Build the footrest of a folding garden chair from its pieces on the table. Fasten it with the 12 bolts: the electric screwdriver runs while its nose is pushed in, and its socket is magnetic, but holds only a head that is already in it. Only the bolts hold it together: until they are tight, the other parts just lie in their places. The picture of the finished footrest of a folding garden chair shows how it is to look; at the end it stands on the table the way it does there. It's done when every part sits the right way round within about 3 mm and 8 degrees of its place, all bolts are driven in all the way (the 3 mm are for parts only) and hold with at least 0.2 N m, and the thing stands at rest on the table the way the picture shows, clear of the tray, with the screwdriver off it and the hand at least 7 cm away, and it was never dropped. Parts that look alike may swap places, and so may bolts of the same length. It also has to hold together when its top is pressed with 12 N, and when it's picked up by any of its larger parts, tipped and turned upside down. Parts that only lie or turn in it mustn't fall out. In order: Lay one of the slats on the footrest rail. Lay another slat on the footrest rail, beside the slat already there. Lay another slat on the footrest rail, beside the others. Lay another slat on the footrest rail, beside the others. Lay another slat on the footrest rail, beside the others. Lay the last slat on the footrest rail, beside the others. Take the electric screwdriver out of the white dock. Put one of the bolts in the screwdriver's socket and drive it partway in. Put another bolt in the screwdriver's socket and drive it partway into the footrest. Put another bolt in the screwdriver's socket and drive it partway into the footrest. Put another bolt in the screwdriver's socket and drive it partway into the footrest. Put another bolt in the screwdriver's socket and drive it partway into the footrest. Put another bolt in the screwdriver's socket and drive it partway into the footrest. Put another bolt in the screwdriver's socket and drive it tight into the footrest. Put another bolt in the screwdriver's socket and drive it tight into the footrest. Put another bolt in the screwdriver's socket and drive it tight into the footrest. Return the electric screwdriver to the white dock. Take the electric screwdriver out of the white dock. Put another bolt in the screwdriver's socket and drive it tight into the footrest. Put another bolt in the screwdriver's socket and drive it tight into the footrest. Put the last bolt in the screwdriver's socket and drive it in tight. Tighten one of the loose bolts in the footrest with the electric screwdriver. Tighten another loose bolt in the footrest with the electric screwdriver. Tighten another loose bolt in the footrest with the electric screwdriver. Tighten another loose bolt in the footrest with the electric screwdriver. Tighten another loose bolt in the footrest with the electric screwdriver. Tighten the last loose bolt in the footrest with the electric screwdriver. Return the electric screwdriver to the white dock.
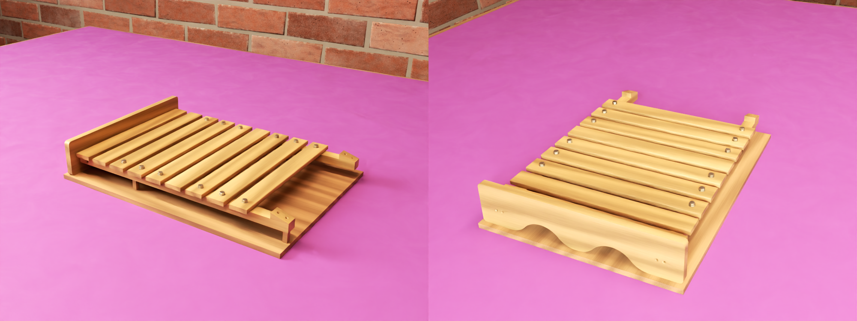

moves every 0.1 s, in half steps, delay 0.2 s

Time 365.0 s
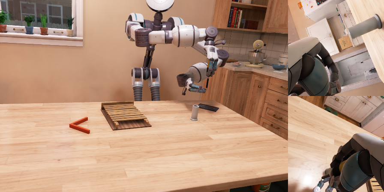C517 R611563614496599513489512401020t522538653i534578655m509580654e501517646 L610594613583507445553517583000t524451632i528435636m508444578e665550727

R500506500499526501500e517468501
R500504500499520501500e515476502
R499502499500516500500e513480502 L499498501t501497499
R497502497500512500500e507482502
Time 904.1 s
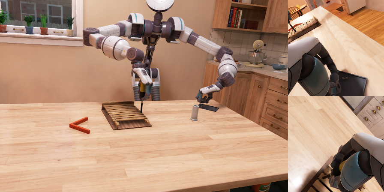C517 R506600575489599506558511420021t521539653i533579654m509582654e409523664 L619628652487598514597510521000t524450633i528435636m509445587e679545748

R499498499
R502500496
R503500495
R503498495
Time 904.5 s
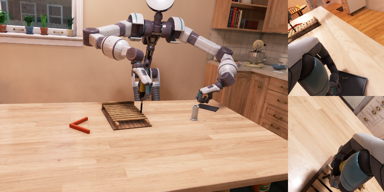C517 R506600575489599506558511420021t521539653i533579654m509582654e409523664 L619628652487598514597510521000t524450633i528435636m509445587e679545748

hold
R502498496t500522492
R502500496
hold
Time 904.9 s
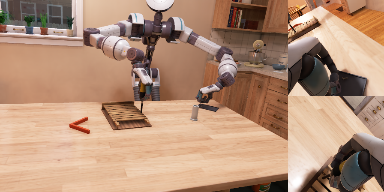C517 R507600574489599507558512420021t521539653i533579654m509581654e410524663 L619628652487598514597510521000t524450633i528435636m509445587e679545748

R500500497
hold
hold
hold
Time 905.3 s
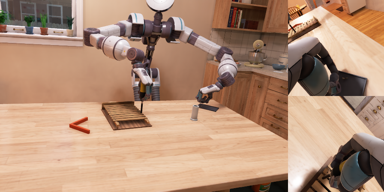C517 R507600574489599507558512420021t521539653i533579654m509581654e410524663 L619628652487598514597510521000t524450633i528435636m509445587e679545748

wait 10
R499502501
R497504503
R498504504
R500506503
R499508501
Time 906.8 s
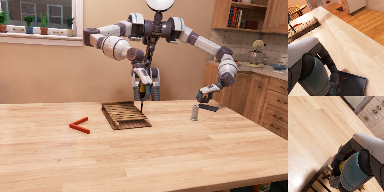C517 R507600574489599507558512420021t521539652i533579654m509581654e410524663 L619628652487598514597510521000t524450633i528435636m509445587e679545748

R497510500
R499510501
R499510501
hold
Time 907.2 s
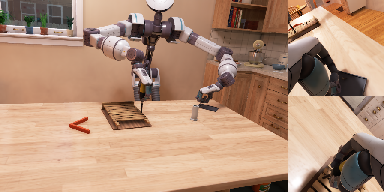C517 R506600574489599506558511420021t521539652i533579654m509581654e409524664 L619628652487598514597510521000t524450633i528435636m509445587e679545748

hold
hold
hold
hold
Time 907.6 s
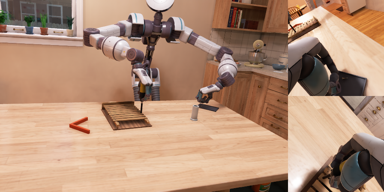C517 R506600574489599506558511420021t521539652i533579654m509581654e409524664 L619628653487598514597510521000t524450633i528435636m509445587e679545748

hold
hold
hold
hold
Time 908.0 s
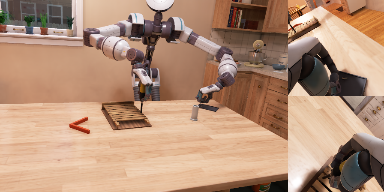C517 R506601574489599506558511420021t521539652i533579654m509581654e409524664 L619628653487598514597510521000t524450633i528435636m509445587e679545748

Rm499487495
hold
hold
Rm500487495
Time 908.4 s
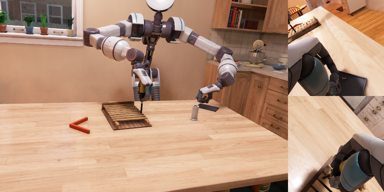C517 R506601574489599506558511420021t521539652i533579654m509581654e409524664 L619628652487598514597510521000t524450633i528435636m509445587e679545748

hold
hold
R500508500
hold
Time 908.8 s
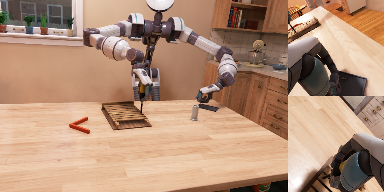C517 R506601574489599506558511420021t521539652i533579654m509581654e409524664 L619628652487598514597510521000t524450633i528435636m509445587e679545748

hold
hold
R500508500
hold
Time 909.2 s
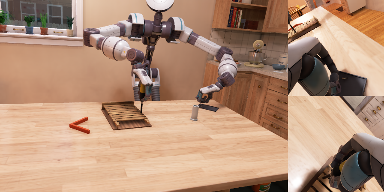C517 R506601574489599506558511420021t521539652i533579654m509581654e409524664 L619628652487598514597510521000t524450633i528435636m509445587e679545748

hold
R499508499
hold
hold
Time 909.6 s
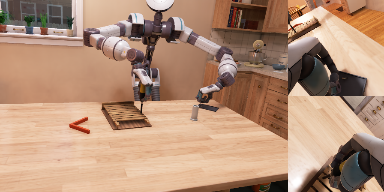C517 R507601574489599506558511420021t521539652i533579654m509581654e410524664 L619628652487598514597510521000t524450633i528435636m509445587e679545748

hold
R500508500
Rt501523492
hold
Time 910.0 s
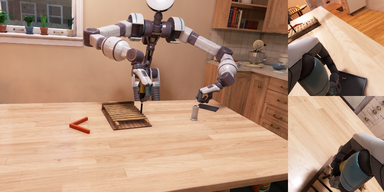C517 R506601574489599506558512420021t521539652i533579654m509581654e410524664 L619628652487598514597510521000t524450633i528435636m509445587e679545748

hold
R499508501
hold
hold
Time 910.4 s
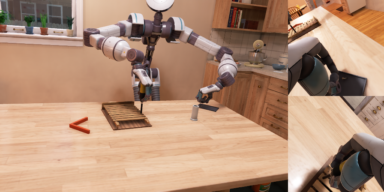C517 R507601574489599506558512420021t521539652i533579654m509581654e410524664 L619628652487598514597510521000t524450633i528435636m509445587e679545748

hold
hold
R500508500
hold
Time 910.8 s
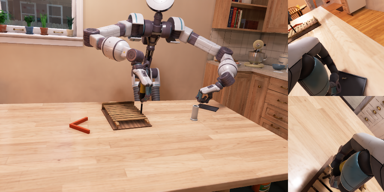C517 R506601575489599506558511420021t521539652i533579654m509581654e409524664 L619628652487598514597510521000t524450633i528435636m509445587e679545748

hold
hold
hold
Rt505523492
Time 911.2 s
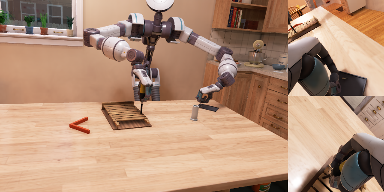C517 R507601574489599506559511420021t519539652i533578654m509582654e410524664 L619628652487598514597510521000t524450633i528435636m509445587e679545748

Rt506523493
Ri499496499
Rt506524492i499495498
Rt508524492
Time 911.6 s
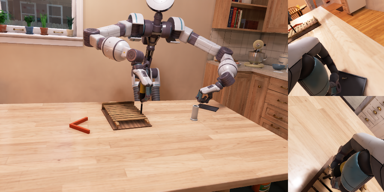C517 R507601574489599506559511420021t518538652i533577654m509582654e410524664 L619628652487598514597510521000t524450633i528435636m509445587e679545748

hold
Rt508524492
hold
R499504499
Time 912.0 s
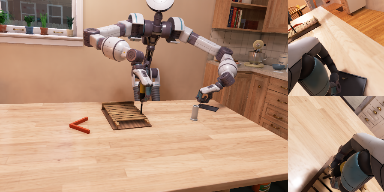C517 R507601575489599506559512420021t517538652i533577653m509582654e410524664 L619628652487598514597510521000t524450633i528435636m509445587e679545748

R500500500
R500496500
R500496500i499493498
hold
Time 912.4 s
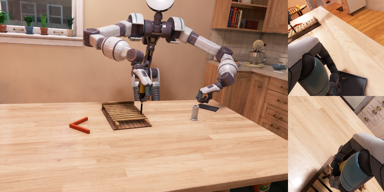C517 R506601574489599506559512420021t522539652i533579654m509581654e409524664 L619628652487598514597510521000t524450633i528435636m509445587e679545748

hold
hold
R501496501499500499500
hold
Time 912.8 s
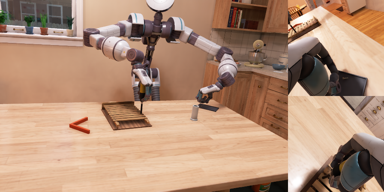C517 R506601574489599506558512420021t522539652i533579654m509581654e409524664 L619628652487598514597510521000t524450633i528435636m509445587e679545748

hold
hold
hold
hold
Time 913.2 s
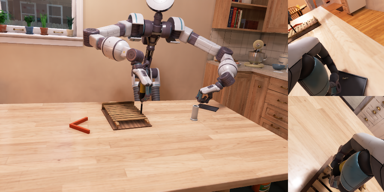C517 R506601574489599506559511420021t522539652i533579654m509581654e409524664 L619628652487598514597510521000t524450633i528435636m509445587e679545748

hold
hold
Rt503523492
hold
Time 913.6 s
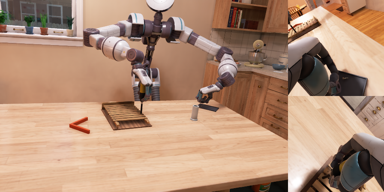C517 R506601574489599506559511420021t522539652i533579654m509581654e409524664 L619628652487598514597510521000t524450633i528435636m509445587e679545748

hold
hold
hold
hold
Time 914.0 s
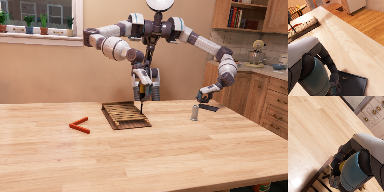C517 R506601574489599506559511420021t522539652i533579654m509581654e409524664 L619628652487598514597510521000t524450633i528435636m509445587e679545748

hold
hold
hold
hold
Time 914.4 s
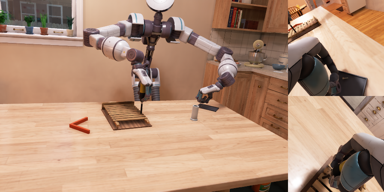C517 R506601574489599506559511420021t522539652i533579654m509581654e409524664 L619628652487598514597510521000t524450633i528435636m509445587e679545748

hold
hold
hold
hold
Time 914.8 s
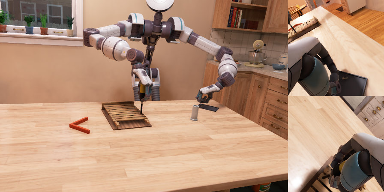C517 R506601574489599506559511420021t522539652i533579654m509581654e409524664 L619628652487598514597510521000t524450633i528435636m509445587e679545748

hold
hold
hold
hold
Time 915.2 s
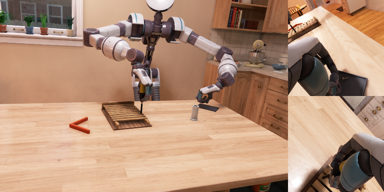C517 R506601574489599506559511420021t522539652i533579654m509581654e409524664 L619628652487598514597510521000t524450633i528435636m509445587e679545748

hold
hold
hold
hold
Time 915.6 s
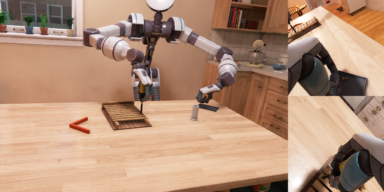C517 R506601574489599506559511420021t522539652i533579654m509581654e409524664 L619628652487598514597510521000t524450633i528435636m509445587e679545748

hold
hold
hold
hold
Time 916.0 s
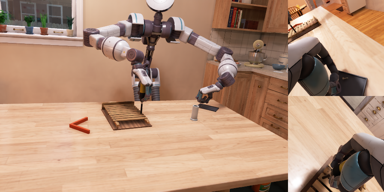C517 R506601574489599506559511420021t522539652i533579654m509581654e409524664 L619628652487598514597510521000t524450633i528435636m509445587e679545748

hold
hold
hold
hold
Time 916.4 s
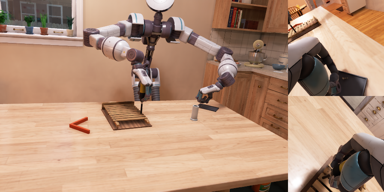C517 R506601574489599506559511420021t522539652i533579654m509581654e409524664 L619628652487598514597510521000t524450633i528435636m509445587e679545748

hold
Rt502523492
hold
hold
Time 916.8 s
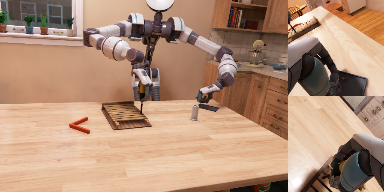C517 R506601574489599506559511420021t522539652i533579654m509581654e409524664 L619628652487598514597510521000t524450633i528435636m509445587e679545748

Ri499493498
hold
hold
hold
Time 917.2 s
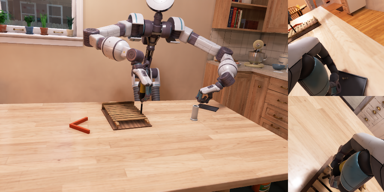C517 R506601574489599506558511420021t522539652i534579654m509581654e409524664 L619628652487598514597510521000t524450633i528435636m509445587e679545748

hold
hold
hold
hold
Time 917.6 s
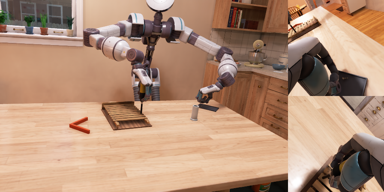C517 R506601574489599506558511420021t522539652i534579654m509581654e409524664 L619628652487598514597510521000t524450633i528435636m509445587e679545748

hold
hold
hold
hold
